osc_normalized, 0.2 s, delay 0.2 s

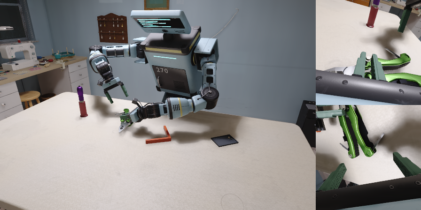R 453 -170 111, -7 46 -88, 28 -84 -46, 110. L 560 -50 61, 10 -93 -34, -99 -11 3, 14. Base. Camera 1366 670 601, -78 -47 -40, -52 86 0

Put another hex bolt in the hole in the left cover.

[0.000, 0.000, 0.000, 0.000, 0.000, 0.000, -1.00, 0.001, 0.001, -0.019, 0.000, 0.000, 0.000, 1.00, 0.000, 0.000, 0.000]
